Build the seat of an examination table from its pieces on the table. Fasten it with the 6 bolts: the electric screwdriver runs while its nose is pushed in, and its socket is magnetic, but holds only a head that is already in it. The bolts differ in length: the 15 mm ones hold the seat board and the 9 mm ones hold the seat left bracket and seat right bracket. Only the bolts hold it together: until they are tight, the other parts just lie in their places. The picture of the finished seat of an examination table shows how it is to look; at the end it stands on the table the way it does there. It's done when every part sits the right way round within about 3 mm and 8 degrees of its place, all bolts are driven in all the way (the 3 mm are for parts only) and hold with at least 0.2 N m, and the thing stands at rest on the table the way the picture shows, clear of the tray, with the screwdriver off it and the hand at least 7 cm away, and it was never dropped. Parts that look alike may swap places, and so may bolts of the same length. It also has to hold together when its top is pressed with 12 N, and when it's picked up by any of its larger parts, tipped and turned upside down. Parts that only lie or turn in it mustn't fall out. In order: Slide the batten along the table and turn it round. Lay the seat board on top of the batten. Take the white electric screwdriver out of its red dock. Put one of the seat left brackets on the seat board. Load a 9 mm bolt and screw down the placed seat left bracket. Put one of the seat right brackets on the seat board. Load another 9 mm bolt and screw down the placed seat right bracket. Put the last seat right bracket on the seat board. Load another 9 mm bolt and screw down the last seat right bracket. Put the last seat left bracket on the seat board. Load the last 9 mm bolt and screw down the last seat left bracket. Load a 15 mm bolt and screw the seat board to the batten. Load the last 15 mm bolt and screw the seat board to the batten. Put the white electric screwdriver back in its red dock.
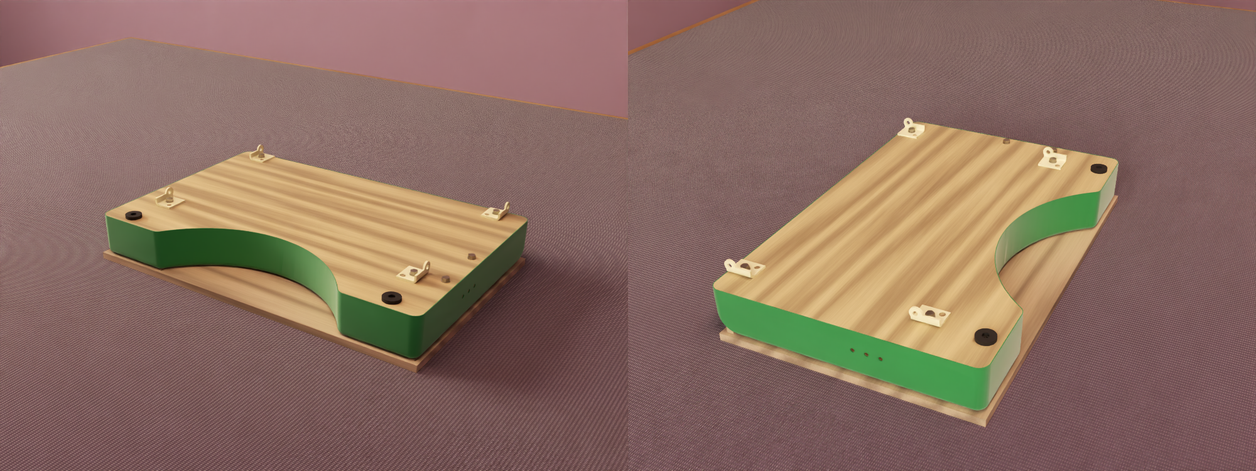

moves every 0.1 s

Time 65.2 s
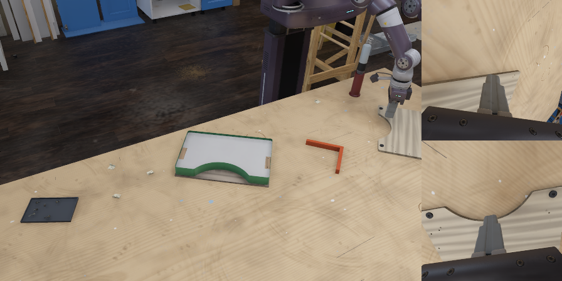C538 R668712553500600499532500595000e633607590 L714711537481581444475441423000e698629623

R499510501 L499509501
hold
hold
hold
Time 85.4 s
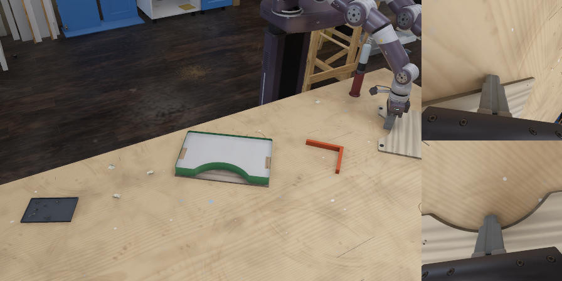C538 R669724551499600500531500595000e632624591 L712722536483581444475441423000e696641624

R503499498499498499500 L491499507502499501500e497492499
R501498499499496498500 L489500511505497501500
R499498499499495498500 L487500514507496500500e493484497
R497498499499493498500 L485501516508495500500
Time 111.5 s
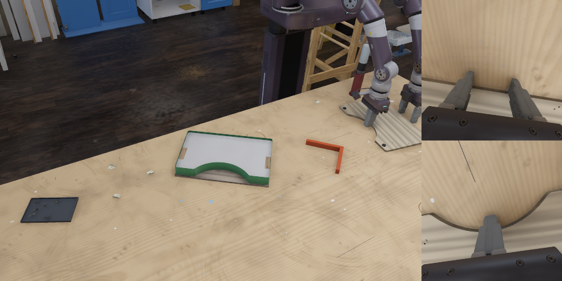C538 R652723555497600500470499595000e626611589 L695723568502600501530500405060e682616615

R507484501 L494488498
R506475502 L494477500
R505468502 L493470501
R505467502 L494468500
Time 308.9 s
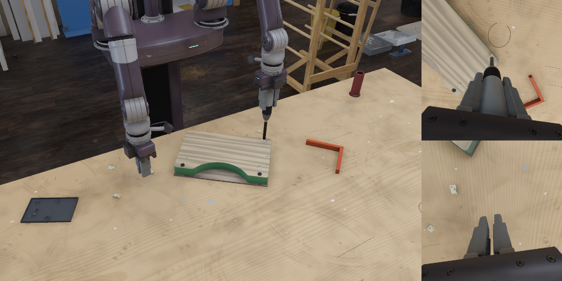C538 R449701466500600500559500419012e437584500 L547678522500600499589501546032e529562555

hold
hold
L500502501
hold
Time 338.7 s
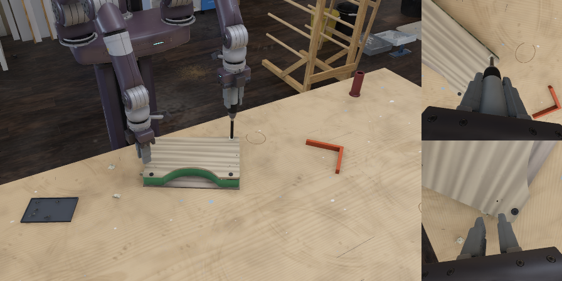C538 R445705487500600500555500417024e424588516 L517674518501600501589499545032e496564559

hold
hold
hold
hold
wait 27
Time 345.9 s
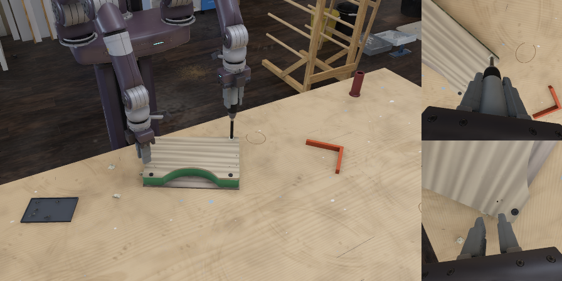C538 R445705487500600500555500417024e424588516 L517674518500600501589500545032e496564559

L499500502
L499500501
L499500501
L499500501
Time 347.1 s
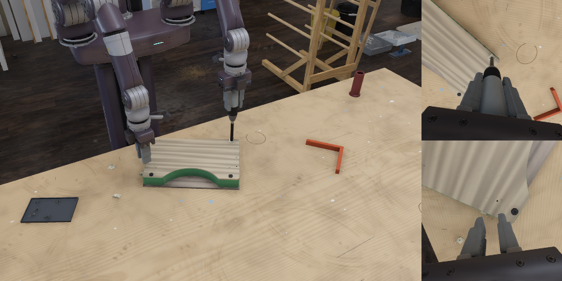C538 R445705487500600500555500417024e424588516 L518677518499600501589500545032e497566558

L499499500
hold
L499498501
hold
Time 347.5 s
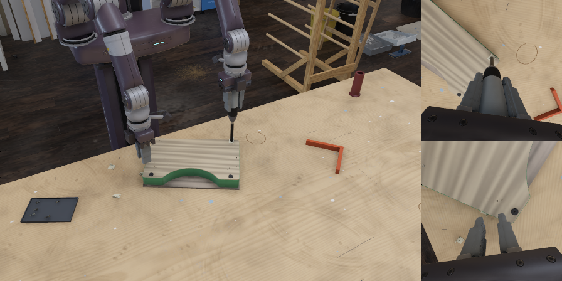C538 R445705487500600500555500417024e424588516 L518677518500600501589500545032e497566558

L499498501
hold
hold
hold
hold
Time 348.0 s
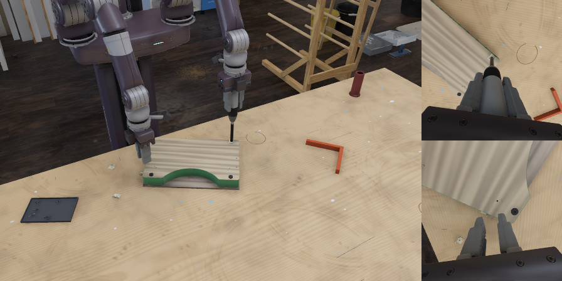C538 R445705487500600500555500417024e424588516 L517677518500600500589500545032e497566558

hold
hold
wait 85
R501499501500500500476
R510500504 L499498501
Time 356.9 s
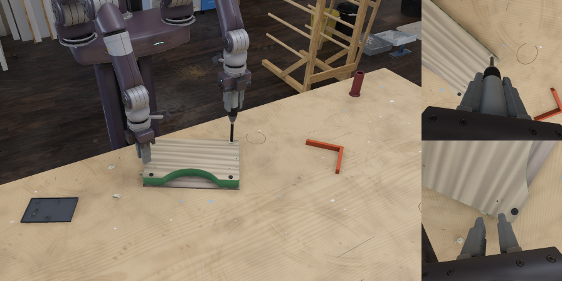C538 R446705487500600500555500417019e424588516 L517677518500600500589500545032e497566558

R521501507 L499499501
R531503510
R539504513 L499499501
R543504514
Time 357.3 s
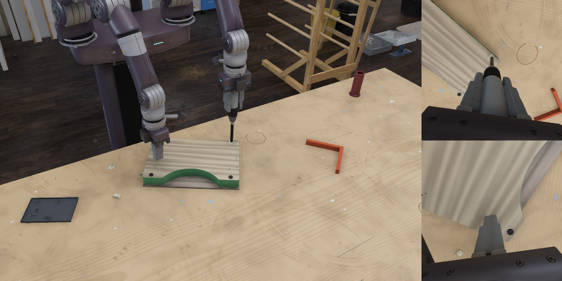C538 R459707491499600500555500417000e432592520 L517678518500600500589500545032e497566558

R544504513
R542504513
R537504512 L499498500
R525505509
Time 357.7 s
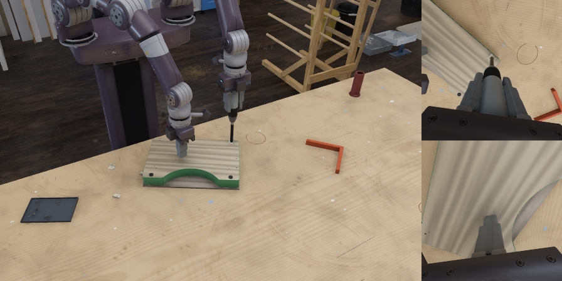C538 R477709496499600500555501417000e441599525 L518678518499600500589500545032e497567558

R514506505
R505507502
R500507501
R498505501
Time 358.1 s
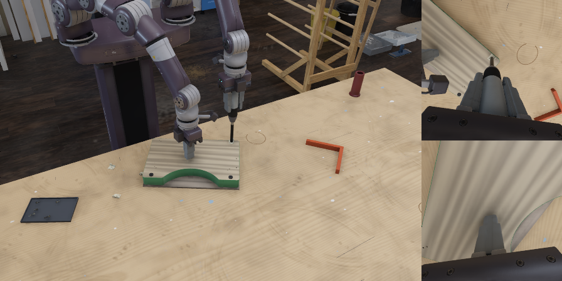C538 R481712497500600500555500417000e443603526 L518678518499600501589500545032e497567558

R498503501
R499501500
hold
hold
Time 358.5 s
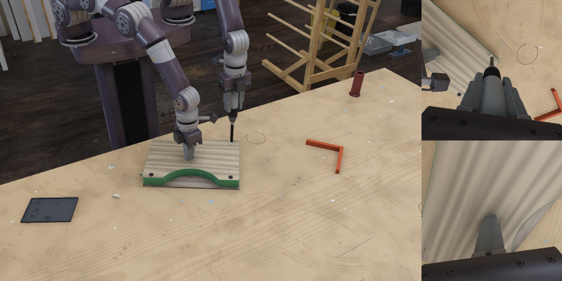C538 R481713497500600500555500417000e443604526 L518678518499600500589500545032e497567558

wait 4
L499497501
L499496501
hold
L499495500
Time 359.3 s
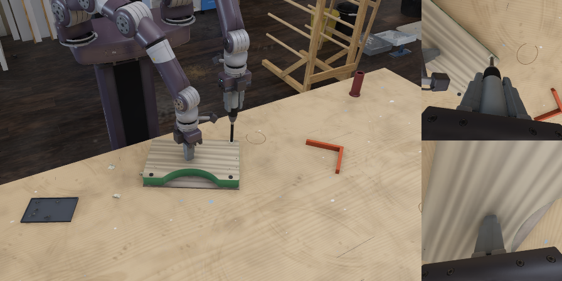C538 R481713497500600500555500417000e443604526 L518677518499600500589501546032e497566558

L499495500
L499495500
L499495500
L499495500
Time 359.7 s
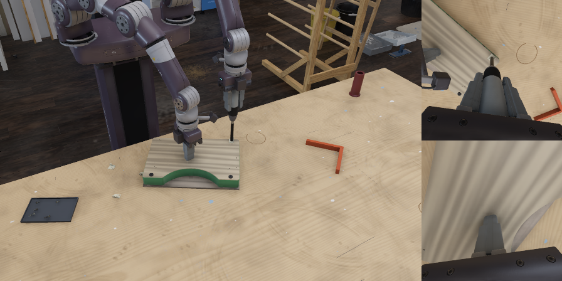C538 R481713497500600500555500417000e443604526 L518676518499600500589500545032e497566558

L499494500
L499495501
hold
hold
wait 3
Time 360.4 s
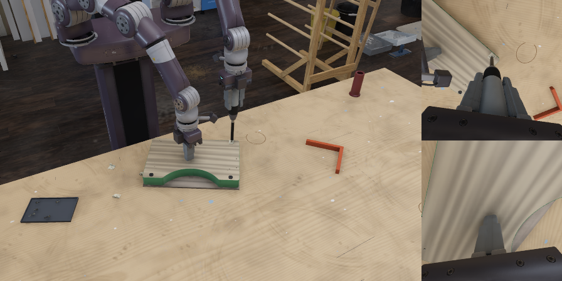C538 R481713497500600500555500417000e443604526 L518675518499600500589500545032e497565559

hold
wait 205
R498495501 L498493501
R498486502 L497483502
R492481500500503500524 L495473505
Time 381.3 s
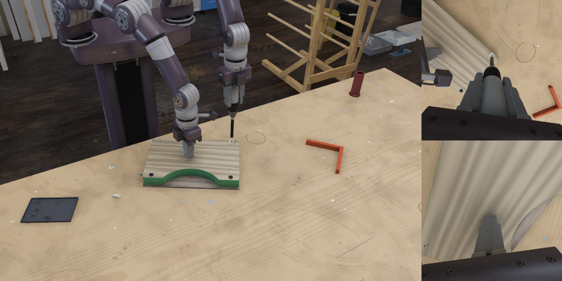C538 R480710497500600500555500416000e443602526 L517671518499600500589500545032e496563560

R478483497500510500500 L493467511
R465489494500516500500 L492471513
R458494492500518500500 L493485511
R455498491500517500500 L496497506
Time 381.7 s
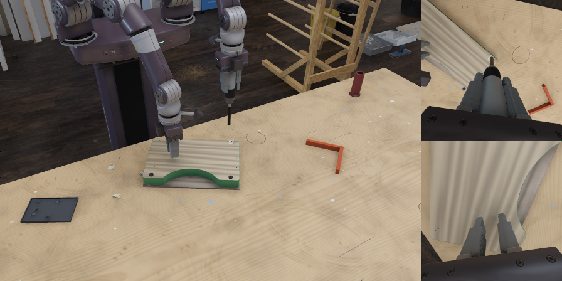C538 R465706494501600500535500406024e436593523 L515662523499600500589501545032e493555566

R453500490500517500500 L498503502
R453500490500518501500 L499503500500500499500
R453500489500518501500
R456502490500517501500
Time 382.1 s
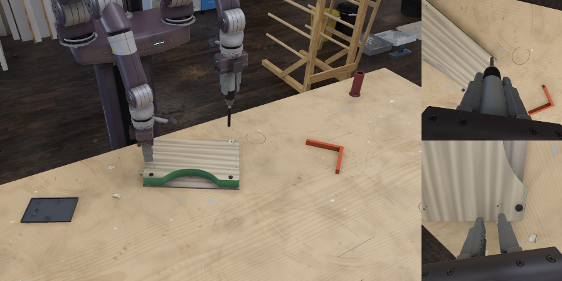C538 R446706490501600500509500400024e426588518 L515664523500600500589500546032e493556566

R464505493500515501500 L499498501
R476507495499511501500
R488510498499506500500
R496510500500502500500
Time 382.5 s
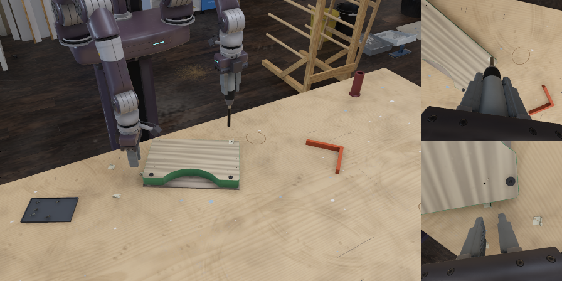C538 R437710488501600500495500400024e420589514 L515664523500600500589500545032e493556566

R500507501
R501504500
hold
hold
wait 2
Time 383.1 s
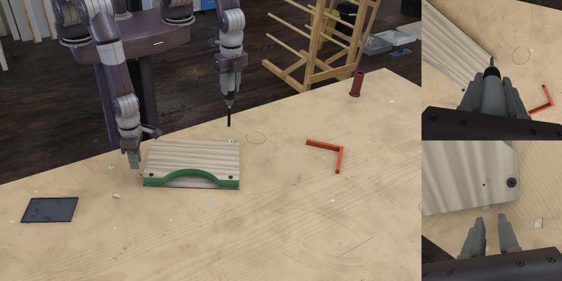C538 R437712488500600500495500400024e421592514 L515664523500600500589500545032e493556566

hold
R499499501
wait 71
R500501501500500500496
R500509502
R500518502
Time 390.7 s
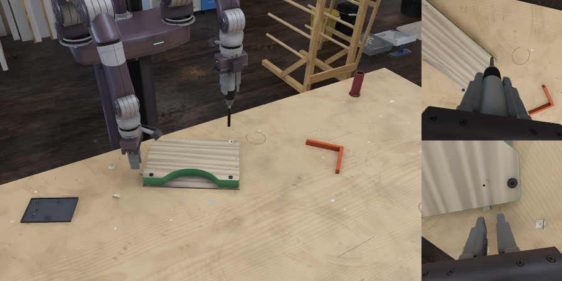C538 R437714488500600500495500400020e421593513 L515664523500600500589500545032e493556566

R500521501
R500519500
R499514500
R499508501
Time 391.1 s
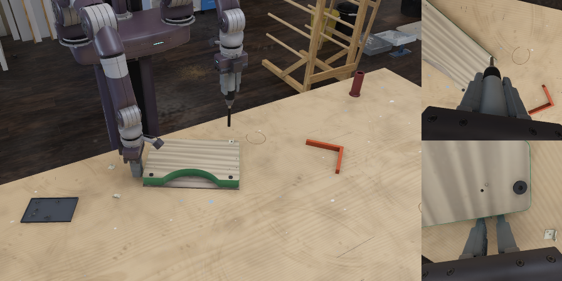C538 R438722488500600500495500400020e422601512 L515664523500600500589500545032e493556566

hold
R499500501
hold
R499499501500500500480
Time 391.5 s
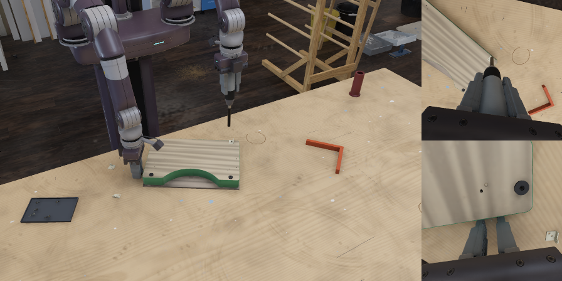C538 R437723488500600500495500400020e422602512 L515664523500600500589500545032e493556566

hold
hold
hold
hold
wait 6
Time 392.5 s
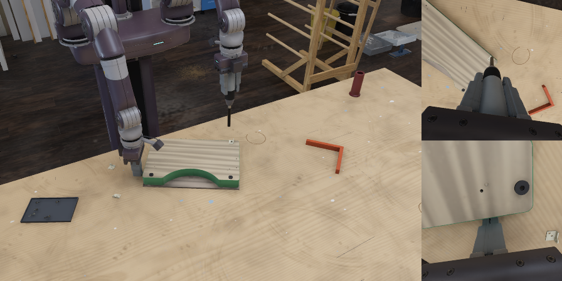C538 R437723488500600500495500400001e422602512 L515664523500600500589500545032e493556566

hold
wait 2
R496496501
R491491501
R490480502501500501500
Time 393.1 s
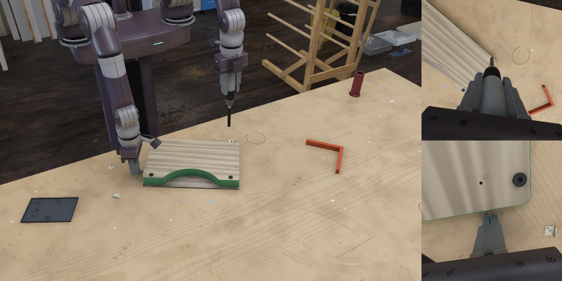C538 R435721488500600500495500400001e421600512 L515664523500600500589500545032e493556566

R492469502
R497462501501498501500
R500459500500494500500
R502469500500482500500
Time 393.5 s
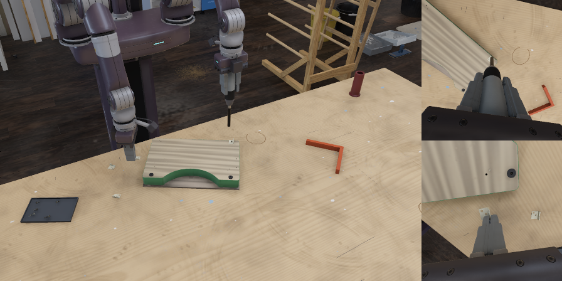C538 R434705488500600500502500400001e418586514 L515664523500600500589500545032e493556566

R504485501500467500500
R505495501500458500500
R505498501500456499500
R505499502500457499500
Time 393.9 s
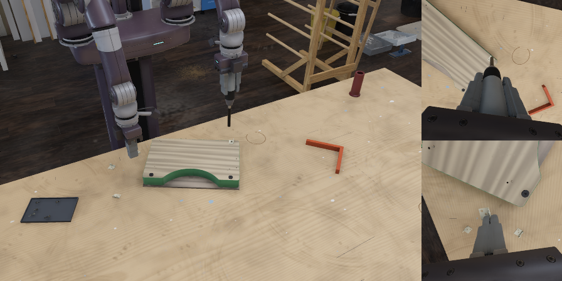C538 R436703489500600500560500420001e419583516 L515664523500600500589500545032e493556566

R505499503500456500500
R505499503500456500500
R505499503500456500500
R505500503500456500500
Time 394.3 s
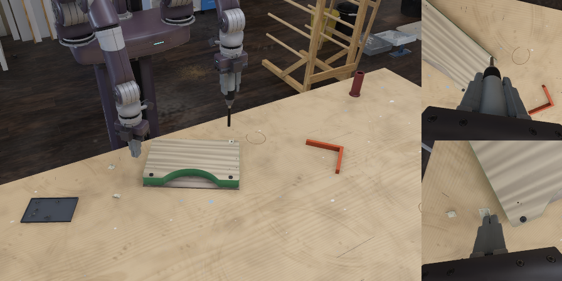C538 R439703490500600500596500473001e421583517 L515664523500600500589500545032e493556566

R505500503500456500500
R504499503500456500500
R504499503500456500500
R505499503500457500500
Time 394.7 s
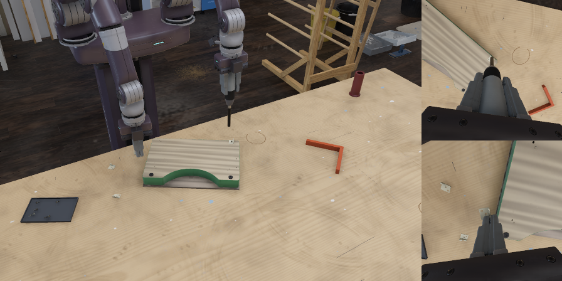C538 R441703491500600500592500539001e422584517 L515664523500600500589500545032e493556566

R505499502500457500500
R505499502500456500500
R505499503500456500500
R505499503500456500500
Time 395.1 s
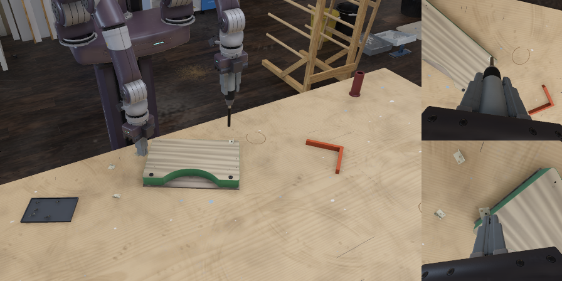C538 R444703491500600500549500587001e424584518 L515664523500600500589500545032e493556566

R505500502500456500500
R505499503500456500500
R505499503500457500500
R505499503500456500500
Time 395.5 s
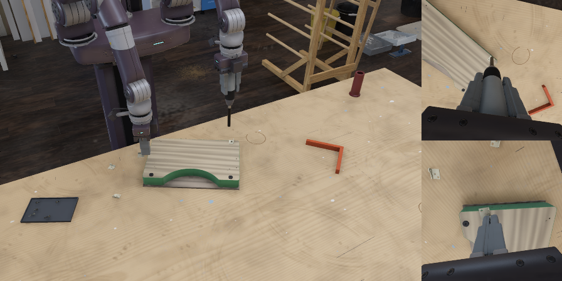C538 R446703492500600500485500599001e425584519 L515664523500600500589500545032e493556566

R504499503500456499500
R504499503500456499500
R505500503500457500500
R505500502500456500500
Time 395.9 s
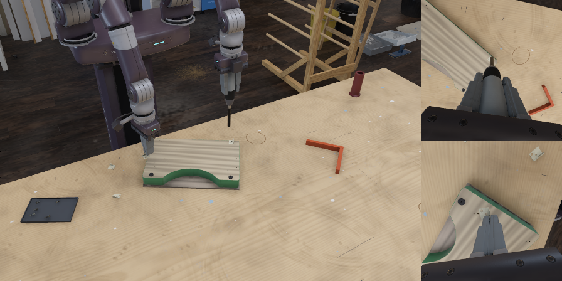C538 R448703493500600500428500569001e426585519 L515664523500600500589500545032e493556566

R505499503500455500500
R505498503500459500500
R504499502500463500500
R503500501500472499500
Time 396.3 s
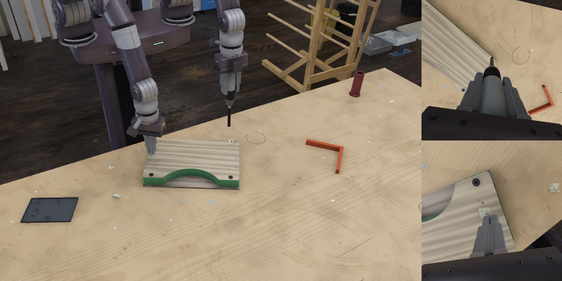C538 R451703494500600500401500517001e428585520 L515664523500600500589500545032e493556566

R503502501500483499500
R501503501499492500500
R499504501
R499503501
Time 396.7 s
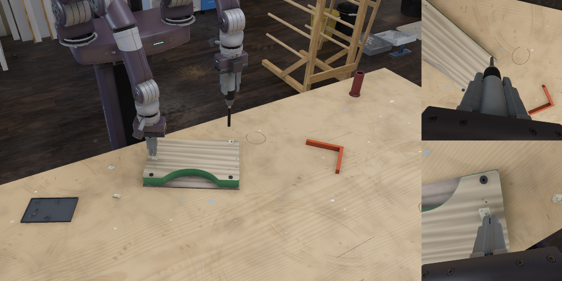C538 R451705494500600500400500506001e429587520 L515664523500600500589500545032e493556566

hold
hold
R499499501
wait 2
R499499501500499500500
hold
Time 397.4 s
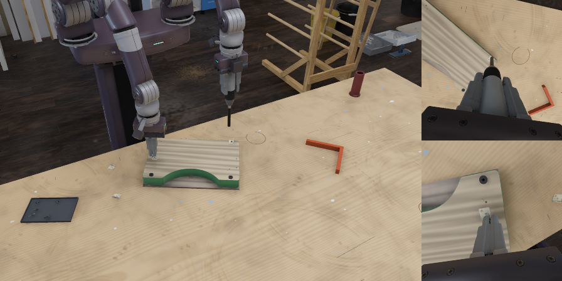C538 R451705494500600499400500506001e429587520 L515664523500600500589500545032e493556566

hold
hold
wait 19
R499502499501500500500
R499509497502500501500
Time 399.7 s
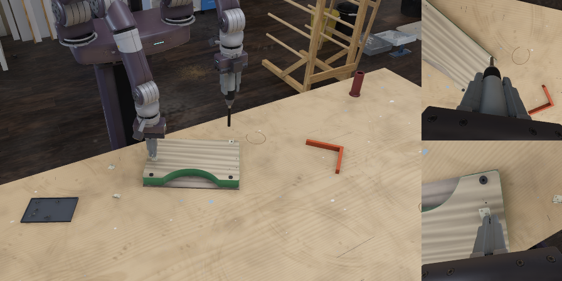C538 R451706493499600501400499505001e429588520 L515664523500600500589500545032e493556566

R500514496
R499514497501500501500
R499510498
R499507499
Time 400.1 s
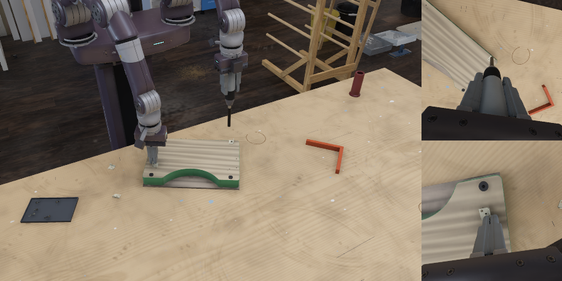C538 R451712492498600502400498505001e430594517 L515664523500600500589500545032e493556566

R499504500
R500502500
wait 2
R499501500
hold
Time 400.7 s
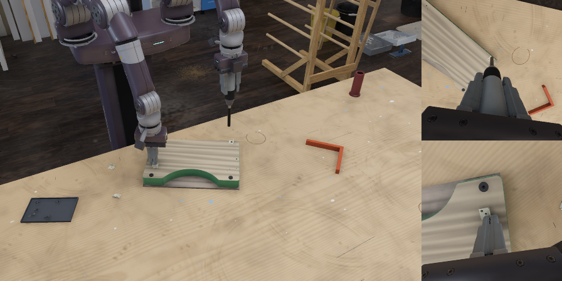C538 R451713492498600502400498505001e430595517 L515664523500600500589500545032e493556566

R498501500
hold
hold
R499501500
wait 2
R499501500500500500514
R499501500500500500511
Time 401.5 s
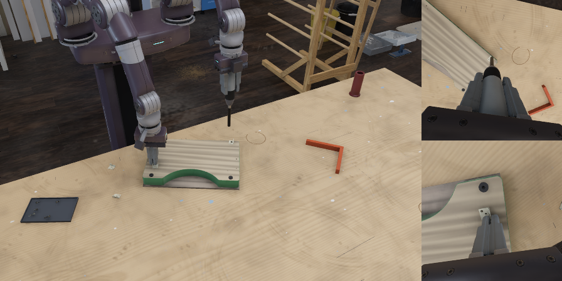C538 R451713492498600502400498505015e430595517 L515664523500600500589500545032e493556566

hold
hold
hold
hold
hold
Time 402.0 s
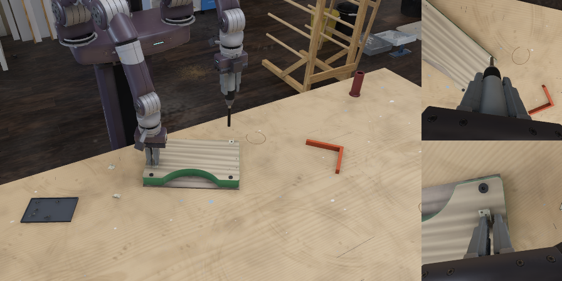C538 R451713491498600502400498505012e430595517 L515664523500600500589500545032e493556566

hold
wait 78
R499498501
R499497501
hold
